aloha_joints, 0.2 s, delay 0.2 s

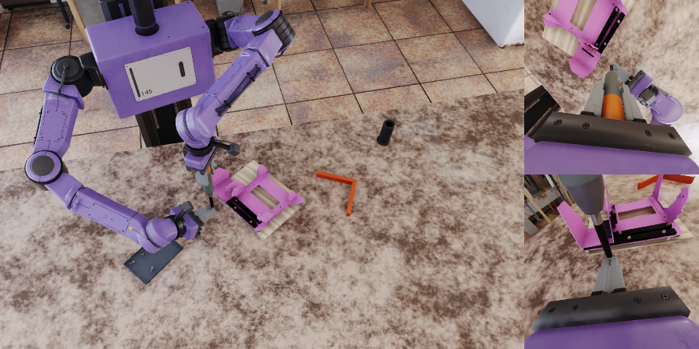R joints 73 34 86 77 124 73 -114, 497 -13 795, -32 81 -48, 93 36 0, 2. L joints 125 13 65 86 97 95 79, 490 1 973, 1 0 -100, 71 -70 0, 30. Torso joints 657. Base. Camera 1162 -136 1932, -52 24 -82, 41 91 0
[2.184, 0.219, 1.138, 1.500, 1.699, 1.658, 1.380, 0.32, 1.277, 0.598, 1.496, 1.341, 2.165, 1.279, -1.996, 0.02, 0.657, 0.000, 0.000, 0.000]

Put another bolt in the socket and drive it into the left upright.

[2.202, 0.214, 1.119, 1.504, 1.729, 1.644, 2.256, 0.00, 1.276, 0.600, 1.498, 1.342, 2.168, 1.280, -1.997, 0.00, 0.657, 0.000, 0.000, 0.000]
